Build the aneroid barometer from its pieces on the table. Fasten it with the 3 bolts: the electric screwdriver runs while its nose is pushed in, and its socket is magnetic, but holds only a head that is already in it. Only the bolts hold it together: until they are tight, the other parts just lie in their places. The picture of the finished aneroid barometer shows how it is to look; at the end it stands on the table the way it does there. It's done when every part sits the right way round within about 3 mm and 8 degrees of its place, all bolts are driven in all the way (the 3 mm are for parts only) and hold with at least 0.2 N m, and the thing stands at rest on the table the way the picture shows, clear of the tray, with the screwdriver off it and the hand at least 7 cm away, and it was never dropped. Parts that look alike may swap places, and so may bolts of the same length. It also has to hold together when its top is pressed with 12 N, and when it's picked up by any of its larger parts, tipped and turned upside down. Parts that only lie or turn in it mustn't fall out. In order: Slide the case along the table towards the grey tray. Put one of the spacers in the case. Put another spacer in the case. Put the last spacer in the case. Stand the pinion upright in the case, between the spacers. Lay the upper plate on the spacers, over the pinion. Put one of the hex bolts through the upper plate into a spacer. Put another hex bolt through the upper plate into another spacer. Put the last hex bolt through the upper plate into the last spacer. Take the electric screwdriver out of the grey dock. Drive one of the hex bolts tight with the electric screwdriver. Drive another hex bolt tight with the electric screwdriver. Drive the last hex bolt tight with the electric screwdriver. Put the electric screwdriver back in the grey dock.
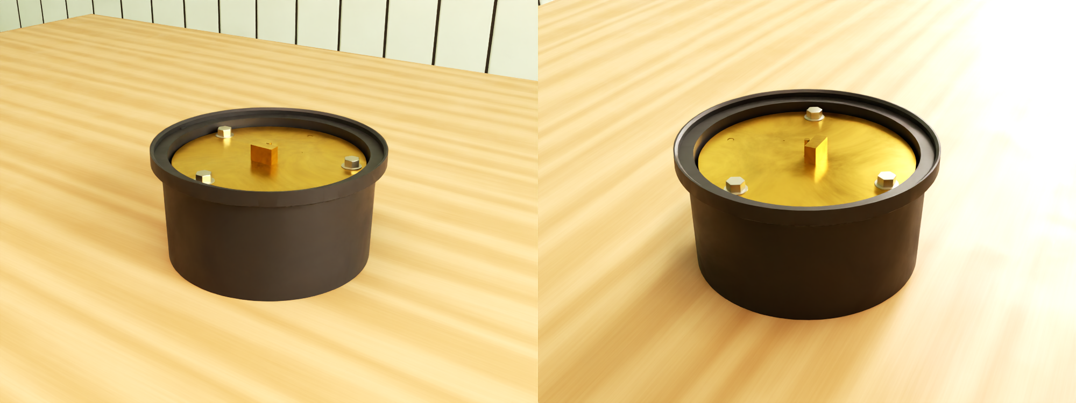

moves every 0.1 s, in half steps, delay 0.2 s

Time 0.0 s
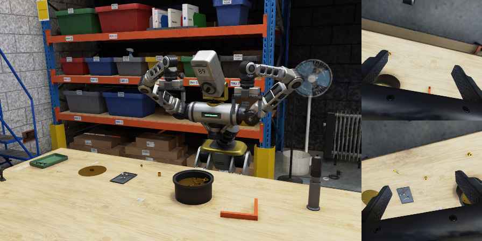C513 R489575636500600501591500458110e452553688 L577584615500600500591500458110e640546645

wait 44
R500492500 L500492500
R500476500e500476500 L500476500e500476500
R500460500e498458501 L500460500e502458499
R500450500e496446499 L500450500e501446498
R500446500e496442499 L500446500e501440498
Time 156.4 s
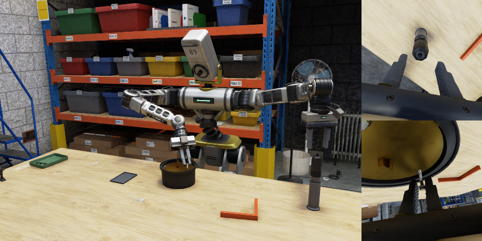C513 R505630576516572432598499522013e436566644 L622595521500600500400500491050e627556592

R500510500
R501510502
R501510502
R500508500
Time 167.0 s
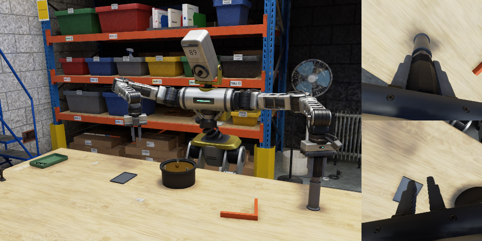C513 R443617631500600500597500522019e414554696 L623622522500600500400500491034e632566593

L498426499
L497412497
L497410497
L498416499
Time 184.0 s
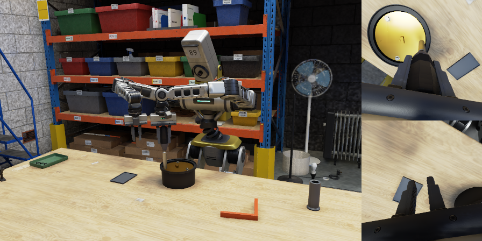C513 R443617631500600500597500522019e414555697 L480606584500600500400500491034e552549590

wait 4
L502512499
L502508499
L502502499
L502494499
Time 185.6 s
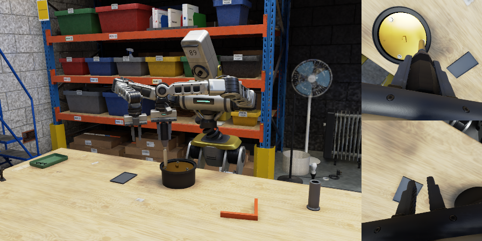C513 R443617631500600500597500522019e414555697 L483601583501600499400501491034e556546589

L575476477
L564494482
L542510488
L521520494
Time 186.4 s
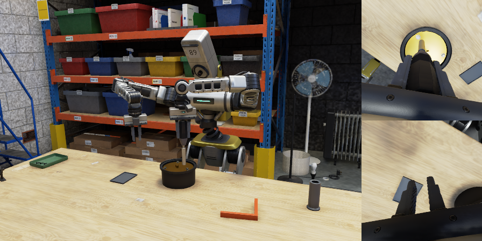C513 R443617631500600500597500522019e413555697 L502600578501600499400500491034e573544584

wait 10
L503500497
L511504495
L517508493
L517508493
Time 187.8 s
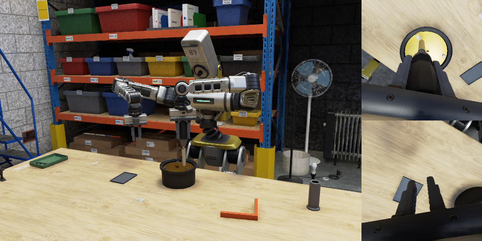C513 R443617631500600500597500522019e414554697 L502600577501600499400501491034e574544584

L512506497
hold
L500500500
L498504501
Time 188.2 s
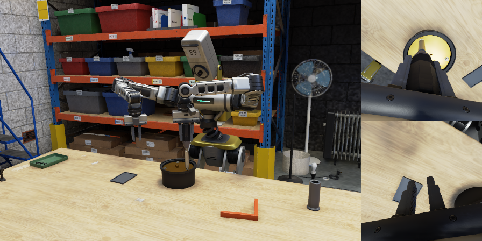C513 R443617631500600500597500522019e414554697 L505602576501600499400500491034e577545583

L498508501
L500508500
L500512500
L500514500
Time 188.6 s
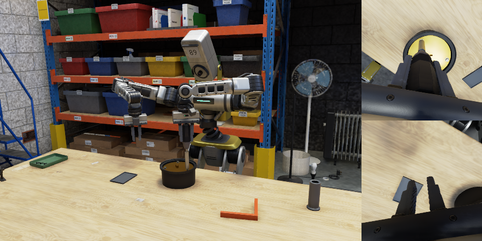C513 R443617631500600500597500522019e414554697 L505603576501600499400501491034e577545583

L500514500
hold
hold
L500506500501500502500
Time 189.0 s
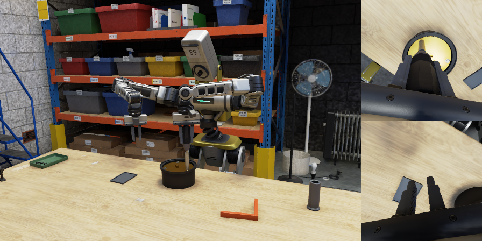C513 R443617631500600500597500522019e413555697 L505604576501600499400501491034e577546583

hold
L500504500
hold
L500508500
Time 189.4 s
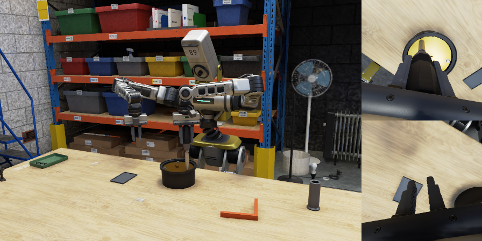C513 R443617631500600500597500522019e414555697 L505604576500600499400500491034e577546583

L500512500
hold
L500510500500500500500
hold
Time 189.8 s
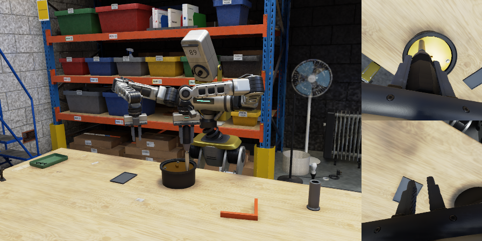C513 R443617631500600500597500522019e414554697 L505605576500600499400500491034e577546583

L501510502
L501510502
L500510500
hold
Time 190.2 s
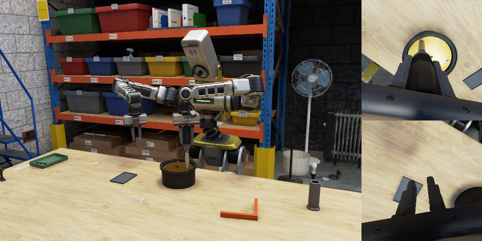C513 R443617631500600500597500522019e413555697 L505605576500600499400500490034e577546583

L500510500
L500510500
L502510499
L502512499
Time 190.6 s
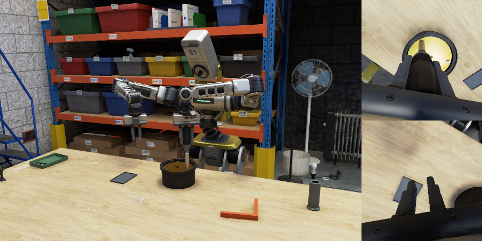C513 R443617631500600500597500522019e414555697 L505605576500600499400500490034e577546583

L500512500
hold
hold
L500510500
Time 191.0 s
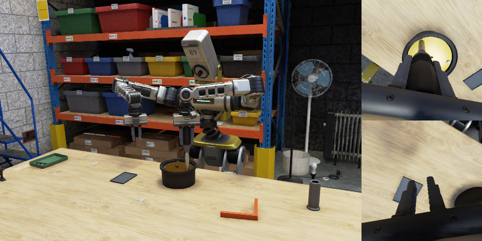C513 R443617631500600500597500522019e414554697 L505606576500600499400500490034e577547583

L500512500
hold
L500512500
hold
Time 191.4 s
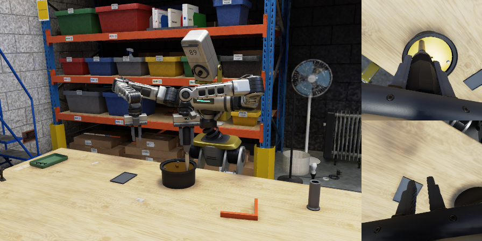C513 R443617631500600500597500522019e414554697 L505606576500600499400500490034e577547583

L499512498
L499512498
hold
L500514500
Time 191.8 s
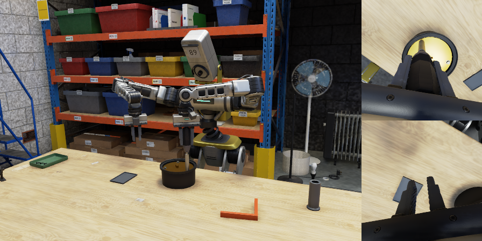C513 R443617631500600500597500522019e414554697 L505606576500600499401500489034e577547583

hold
L501516502
hold
hold
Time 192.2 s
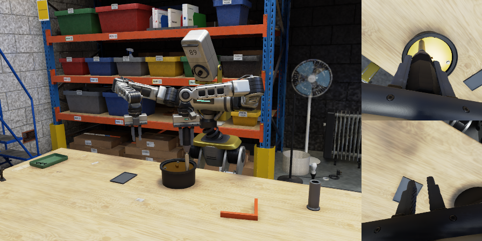C513 R443617631500600500597500522019e414554697 L505606576500600499400500490034e577547583

hold
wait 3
L500512500
L500510500
L500502500
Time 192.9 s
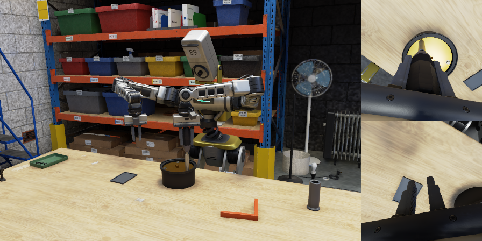C513 R443617631500600500597500522019e414555697 L505606576500600498400500490034e577547583

L501496502
L501490502
L500484500
L500478500
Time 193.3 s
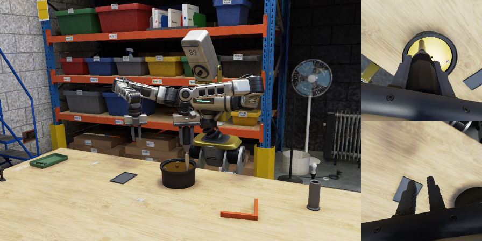C513 R443617631500600500597500522019e413555697 L505605576500600499400500490034e577546583

L501474502
L502466501
L505450496
L520440488
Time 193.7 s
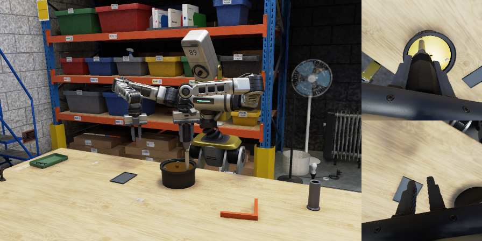C513 R443617631500600500597500522019e414554697 L505601576500600499400500491034e577544584

L536440479
L560454469
L580474461
L592492459e580502502
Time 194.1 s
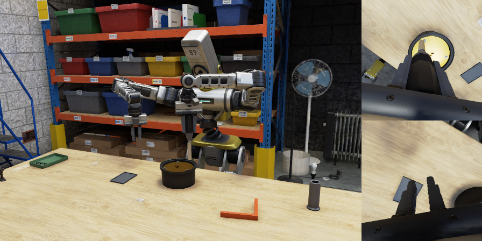C513 R443617631500600500597500522019e413554697 L509590574500600499400500491034e581541585

L597504460
L599508460
L601508459
L600508457
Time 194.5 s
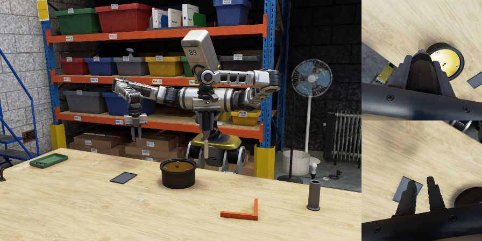C513 R443617631500600500597500522019e414555697 L531588564500600499400500491034e602543585

L599508453
L595508454
L591506455e551516519
L593504455
